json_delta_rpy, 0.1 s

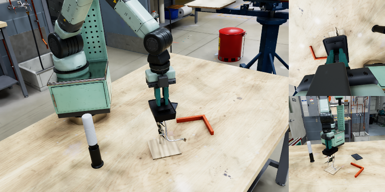R 337 345 232, 0 0 -100, 13 -99 0, 17. Camera 1174 269 727, -87 2 -49, 7 99 -9

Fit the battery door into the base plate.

{"arm": {"position": {"x": 0.3, "y": -0.2, "z": -2.2}, "grip": 0.10}}
